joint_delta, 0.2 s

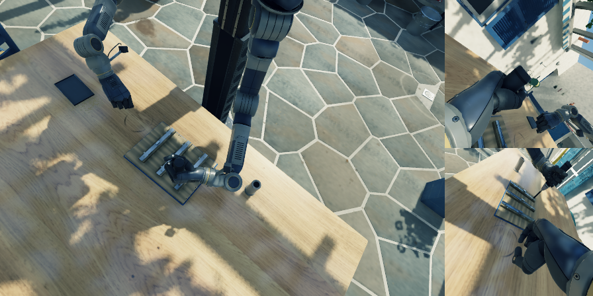R joints 64 46 -99 92 76 -62 -57, 401 -121 93, 0 0 -100, 14 99 0, 2, tips 17 35 106, 18 60 108, 6 43 74, -10 41 66, -21 39 59. L joints 40 17 -11 56 101 -91 -21, 478 193 203, -9 -99 7, -99 8 -13, 0, tips 36 -64 103, 20 -35 71, 5 -34 71, -9 -30 67, -21 -29 66. Torso joints 659. Base. Camera 663 430 907, -42 -15 -89, -63 76 17

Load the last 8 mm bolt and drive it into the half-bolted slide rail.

R501500500500500500500500t500500500i500500500m500500500l500500500 L500502499496498501494500t498491494i502489484m500489484r499487483l499490479 B500500500
